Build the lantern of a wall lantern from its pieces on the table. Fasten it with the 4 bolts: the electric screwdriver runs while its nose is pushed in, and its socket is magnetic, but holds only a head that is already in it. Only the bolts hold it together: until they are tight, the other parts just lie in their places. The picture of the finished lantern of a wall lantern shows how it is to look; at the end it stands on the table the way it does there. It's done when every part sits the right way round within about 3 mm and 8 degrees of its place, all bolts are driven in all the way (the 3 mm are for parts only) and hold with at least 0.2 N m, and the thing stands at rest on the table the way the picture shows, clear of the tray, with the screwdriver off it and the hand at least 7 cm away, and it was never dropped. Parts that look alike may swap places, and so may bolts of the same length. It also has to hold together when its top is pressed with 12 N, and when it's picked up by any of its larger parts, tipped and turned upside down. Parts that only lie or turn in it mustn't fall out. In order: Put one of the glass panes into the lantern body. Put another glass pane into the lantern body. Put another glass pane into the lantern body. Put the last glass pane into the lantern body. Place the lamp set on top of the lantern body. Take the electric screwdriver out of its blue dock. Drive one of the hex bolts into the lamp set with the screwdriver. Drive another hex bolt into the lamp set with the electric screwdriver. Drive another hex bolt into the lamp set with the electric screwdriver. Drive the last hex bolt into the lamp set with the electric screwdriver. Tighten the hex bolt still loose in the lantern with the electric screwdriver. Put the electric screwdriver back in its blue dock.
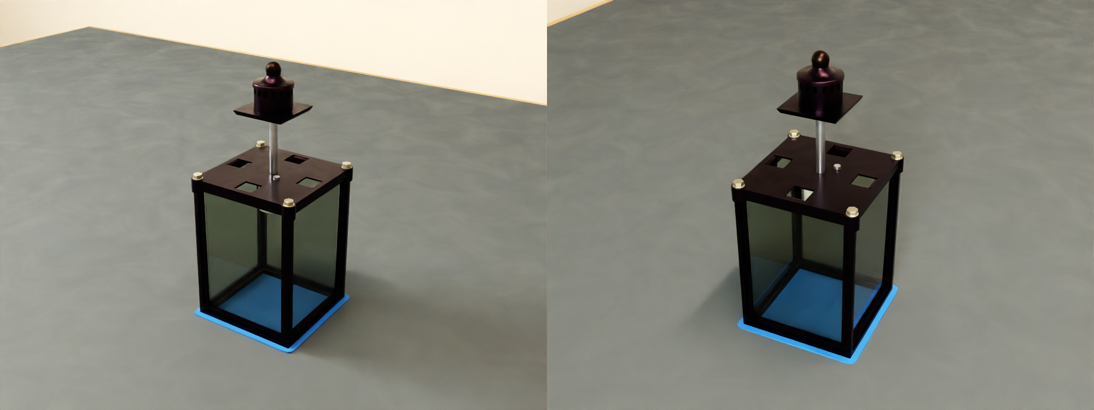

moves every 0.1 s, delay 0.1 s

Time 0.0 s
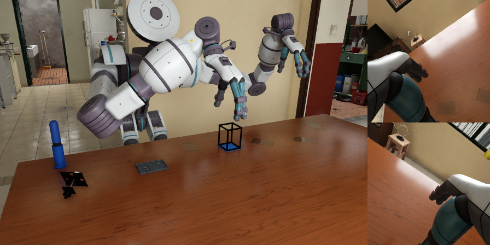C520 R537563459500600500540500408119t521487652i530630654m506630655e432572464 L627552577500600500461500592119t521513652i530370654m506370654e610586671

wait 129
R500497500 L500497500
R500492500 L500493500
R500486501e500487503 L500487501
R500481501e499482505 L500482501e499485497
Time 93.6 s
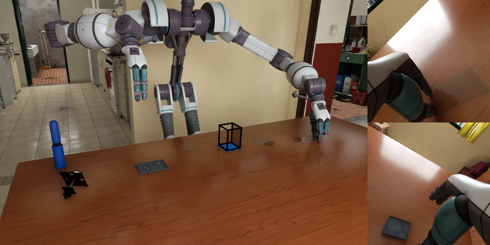C520 R460559502500600500523500403119t521487652i530630654m506630655e354510588 L663627560505600499495501600008t521462653i523422655m509445593e656552698

L488504499500505500500
L483505498500508500500
L480505497500511501500t502500500i500499500
L477505496501514501500t504500500
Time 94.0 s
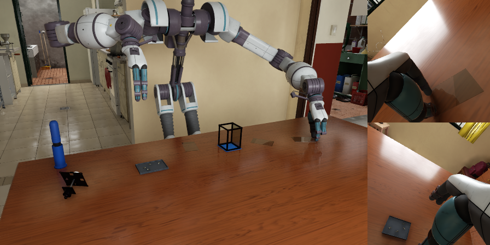C520 R460559502500600500523500403119t521487652i530630654m506630655e354510587 L660627560506600498501502600008t519462653i523422655m509445593e655552698

L475505496501516501500
L476505498500516501500t505500500i500498500
L479505500500514501500t505499500
L483505501500511501500
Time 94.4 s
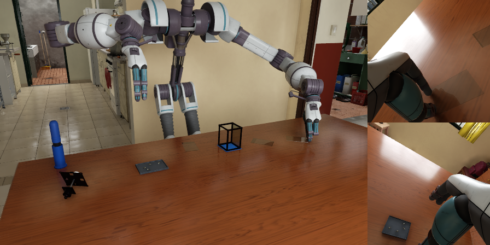C520 R460559502500600500523500403119t521487652i530630654m506630655e354510588 L652627558506600497521501598009t519463653i523422655m509445593e655552695

L487504500501507501500t505500500i500498500
L492504500t503498500i500501500m500500499
L496504500500501501500t502499500m500500498
Lt501498500
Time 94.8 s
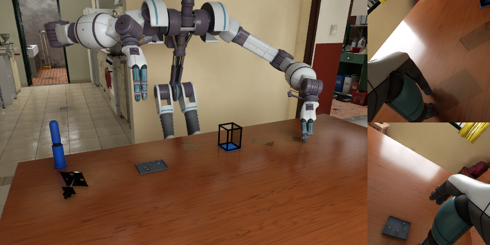C520 R460559502500600500523500403119t521487652i530630654m506630655e354510588 L647627558506600497532501595009t521463653i523422654m509445592e655552694

Lm500500498
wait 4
Lm500500499
hold
hold
hold
L497505501500502501500
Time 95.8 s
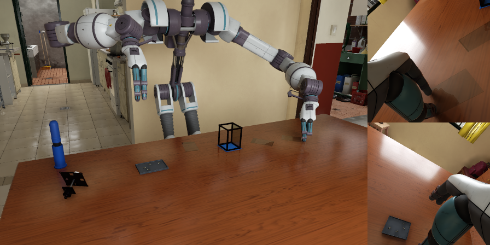C520 R460559502500600500523500403119t521487652i530630654m506630655e354510588 L647627558505600497532501595009t520463653i523422655m509445589e655552694

L493505502500504501500
L488505502500507500500
L482505503500511500500
L478505504500514501500
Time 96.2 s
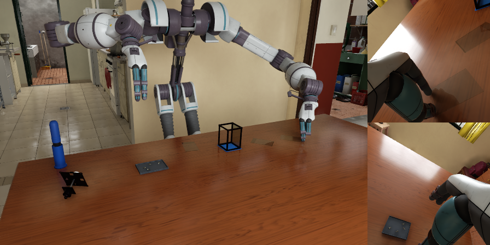C520 R460559502500600500523500403119t521487652i530630654m506630655e354510588 L645627559505600497537501593008t518463653i523423654m509445589e655552694

L476505506501516501500
L476505506501515501500
L479504506501513501500
L484504505500510501500
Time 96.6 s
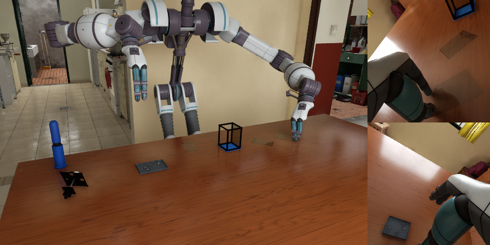C520 R460559502500600500523500403119t521487652i530630654m506630655e354510588 L637627560505600496554501584008t518462653i524423654m509445589e655553693

L488504505500508501500
L492505504501505501500
hold
hold
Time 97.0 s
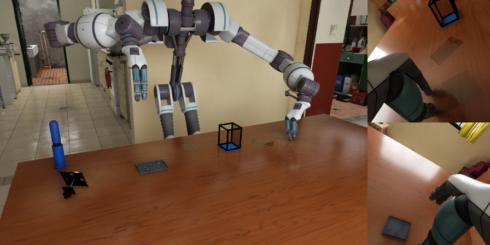C520 R460559502500600500523500403119t521487652i530630654m506630655e354510588 L633627562504600495563501577008t518462653i524423654m509445589e655553692

hold
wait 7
L498504501500502501500
L498504501500503501500
L495504503500506500500
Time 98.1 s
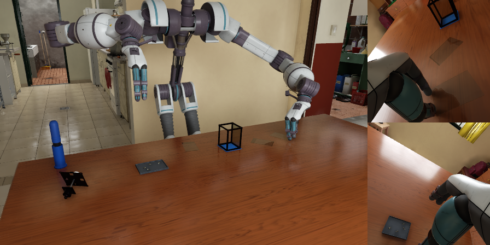C520 R460559502500600500523500403119t521487652i530630654m506630655e354510588 L633627562504600495564501577008t519462653i524423654m509445589e654553692

L491504505501509500500e501499497
L486504509501511501500
L483504513501512501500
L482504517500511501500
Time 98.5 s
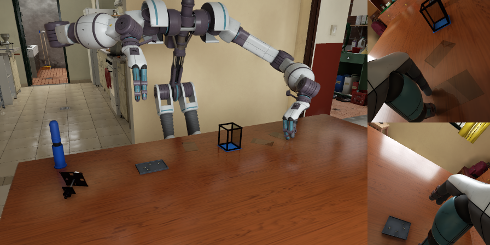C520 R460559502500600500523500403119t521487652i530630654m506630655e354510587 L630627563503600495572501569007t519462653i524423654m509445589e655553691

L483504519500508501500
L486504520501505501500
L489504518
L492504514
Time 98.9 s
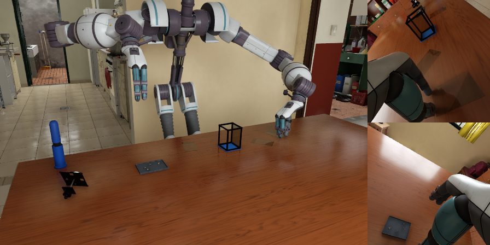C520 R460559502500600500523500403119t521487652i530630654m506630655e354510588 L624627569503600494580501561007t519461653i524423654m509445589e655552694

L494504509t502500500
L496504505
L497504503
hold
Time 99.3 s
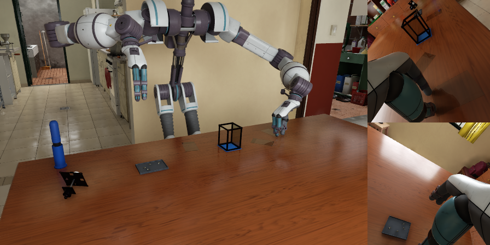C520 R460559502500600500523500403119t521487652i530630654m506630655e354510588 L622627573502600495580501560006t519461653i524423654m509445589e656552697

hold
L499504502
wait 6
L499504502
L499504504501501500500
L497504507
L495504511
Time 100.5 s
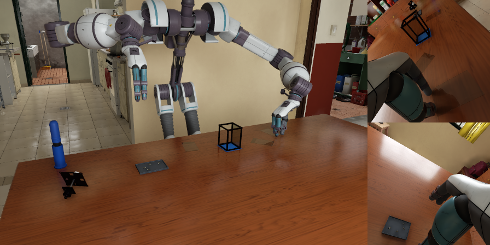C520 R460559502500600500523500403119t521487652i530630654m506630655e354510587 L622627573502600495580501560006t520461652i523423654m509445589e656552697

L491504516
L489504520
L487504522
L487504522
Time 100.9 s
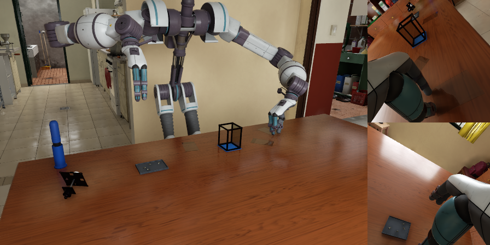C520 R460559502500600500523500403119t521487652i530630654m506630655e354510588 L618627579502600495580501560006t520461653i523423654m509445589e657550701

L486504523
L486504524e503489516
L487504524
L487505522
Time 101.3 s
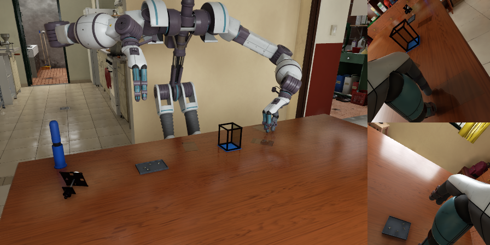C520 R460559502500600500523500403119t521487652i530630654m506630655e354510588 L613627587502600495580501560006t520461653i523423654m509445589e658546708

L488505520
L489505518501501500500
L492505513
L495505509
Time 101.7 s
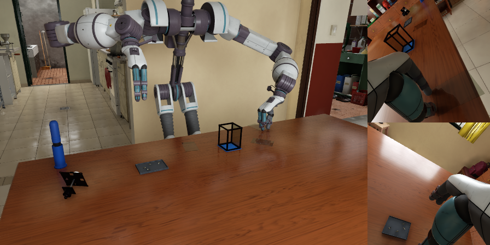C520 R460559502500600500523500403119t521487652i530630654m506630655e354510588 L609627594503600494580501559006t520461653i523423654m509445589e658543713

hold
hold
L498505503
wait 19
L499505503
L500505502501500500500
L500504503
L499504504501499500500
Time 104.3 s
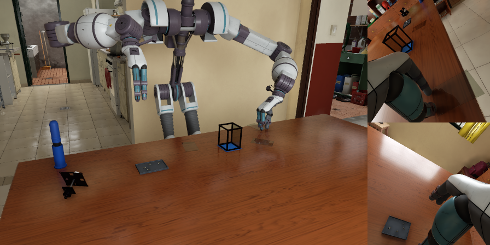C520 R460559502500600500523500403119t521487652i530630654m506630655e354510588 L608628595502600495580501559006t520461652i523423654m509445589e659542714

L498504506
L497504508
L497504508
L497503506
